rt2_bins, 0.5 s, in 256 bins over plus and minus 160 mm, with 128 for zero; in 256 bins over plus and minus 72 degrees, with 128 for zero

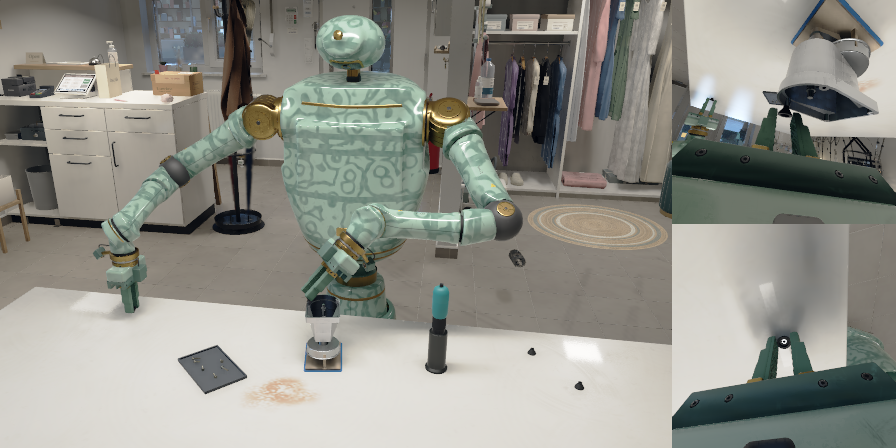R 354 -525 20, 0 0 -100, -100 0 0, 18. L 419 -39 139, 35 -61 -71, 86 50 0, 20. Base. Camera 1554 244 735, -92 -18 -35, -19 98 0

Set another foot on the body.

0 128 129 133 128 128 128 215 128 129 132 128 128 128 189 128 128 128
